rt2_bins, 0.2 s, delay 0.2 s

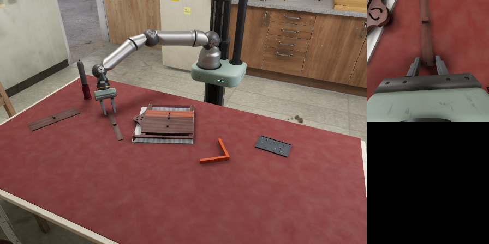R 694 -327 778, 36 41 -84, 75 -66 0, 40. Base. Camera 1683 549 1616, -74 -33 -58, -41 91 0

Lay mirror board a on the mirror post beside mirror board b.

0 131 131 134 127 129 113 156 128 128 128
